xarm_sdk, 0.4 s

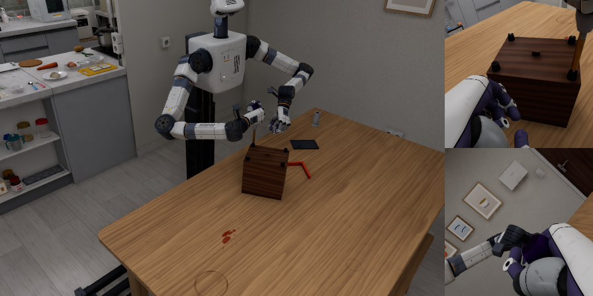R 402 -138 371, -70 72 4, 72 69 12, 0, tips 35 65 102, 20 38 68, 5 36 68, -9 32 64, -21 30 62. L 451 -43 205, -25 -43 -87, -86 50 0, 4, tips 18 -33 107, 18 -61 108, 6 -43 74, -10 -40 66, -21 -39 60. Base. Camera 1313 -1340 1065, -57 62 -53, 73 69 2
right.set_servo_cartesian([402.3, -137.6, 371.5, 71.0, -82.8, -116.9])
right.set_gripper_position(0)
right.move_thumb(34.7, 65.2, 101.9)
right.move_index(20.0, 37.6, 68.2)
right.move_middle(5.5, 36.0, 68.1)
right.move_ring(-9.1, 31.9, 64.4)
right.move_little(-21.3, 30.1, 62.3)
left.set_servo_cartesian([450.7, -42.5, 204.9, 179.8, -30.0, -120.2])
left.set_gripper_position(37)
left.move_thumb(17.9, -32.8, 106.5)
left.move_index(18.2, -61.1, 107.8)
left.move_middle(5.8, -42.9, 74.4)
left.move_ring(-9.7, -40.2, 66.4)
left.move_little(-21.1, -39.3, 59.6)
base.move(0.0, 0.0, 0.0)

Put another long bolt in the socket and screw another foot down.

right.set_servo_cartesian([400.8, -137.6, 371.3, 72.6, -82.8, -118.5])
right.move_thumb(33.7, 66.2, 100.9)
right.move_index(20.9, 46.6, 56.2)
right.move_middle(5.2, 45.1, 57.2)
right.move_ring(-10.1, 42.9, 51.4)
right.move_little(-21.6, 38.9, 47.1)
left.set_servo_cartesian([450.8, -42.4, 204.6, 179.8, -30.0, -120.2])
left.set_gripper_position(35)
left.move_thumb(18.0, -32.7, 106.5)
left.move_index(18.1, -60.8, 107.7)
left.move_middle(5.8, -43.1, 74.7)
left.move_ring(-10.2, -40.2, 66.4)
left.move_little(-20.6, -39.3, 59.6)
